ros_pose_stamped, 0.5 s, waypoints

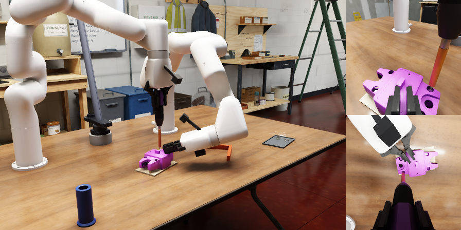R 368 60 244, 0 -1 -100, 10 -99 1, 32. L 433 57 74, -68 -67 -30, -70 71 0, 8. Camera 1303 -649 472, -75 62 -24, 64 77 -2
right_pose: {position: {x: 0.3682, y: 0.0603, z: 0.2438}, orientation: {x: 0.999, y: 0.051, z: 0.000, w: 0.003}}
right_gripper: {position: 0.0320}
left_pose: {position: {x: 0.4335, y: 0.0567, z: 0.0744}, orientation: {x: 0.304, y: -0.746, z: 0.226, w: 0.548}}
left_gripper: {position: 0.0082}

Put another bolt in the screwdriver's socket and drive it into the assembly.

right_pose: {position: {x: 0.3701, y: 0.0596, z: 0.2381}, orientation: {x: 0.999, y: 0.050, z: -0.004, w: 0.003}}
right_gripper: {position: 0.0000}
left_pose: {position: {x: 0.4312, y: 0.0577, z: 0.0668}, orientation: {x: 0.308, y: -0.748, z: 0.222, w: 0.544}}
left_gripper: {position: 0.0090}
